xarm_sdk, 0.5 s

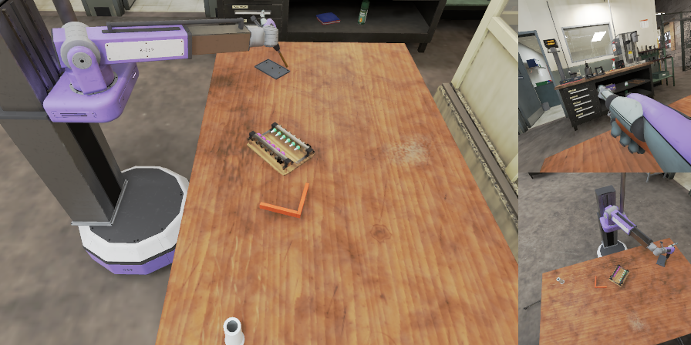R 619 500 916, -56 62 -55, 62 75 21, 0, tips 66 95 80, 22 32 68, 5 31 69, -11 30 69, -28 37 72. Base. Camera 653 -1021 1655, -1 66 -75, 100 2 0
arm.set_servo_cartesian([619.5, 499.7, 916.1, 159.2, -54.0, 157.6])
arm.set_gripper_position(0)
arm.move_thumb(65.5, 94.8, 79.6)
arm.move_index(21.5, 32.0, 68.4)
arm.move_middle(4.7, 30.8, 68.9)
arm.move_ring(-10.7, 30.3, 69.5)
arm.move_little(-27.6, 37.2, 72.4)
base.move(0.0, 0.0, 0.0)

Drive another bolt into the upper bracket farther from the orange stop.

arm.set_servo_cartesian([575.9, 476.8, 874.5, 171.4, -40.4, 164.8])
arm.move_thumb(64.7, 96.1, 80.1)
arm.move_index(21.5, 32.6, 62.7)
arm.move_middle(4.7, 31.9, 62.0)
arm.move_ring(-10.8, 31.6, 64.5)
arm.move_little(-27.7, 36.7, 70.1)
base.move(0.0, 0.2, 0.0)
